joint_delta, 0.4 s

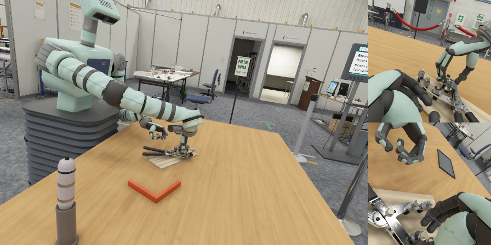R joints 81 30 -73 42 145 -82 -61, 605 -86 47, 0 0 -100, -18 98 0, 20, tips 13 24 104, 20 57 105, 5 57 105. L joints 17 3 -40 108 -10 -61 121, 482 -56 54, 44 -74 -50, -86 -51 0, 4, tips 15 -27 90, 15 -52 91, 5 -36 62. Torso joints 206. Base. Camera 739 -945 449, -16 94 -30, 97 21 14

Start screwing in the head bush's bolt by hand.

R496499501497498501496496t500502500i500499500m500499500 L500500500500500500500499t500500500i500500500m500500499 B500500500
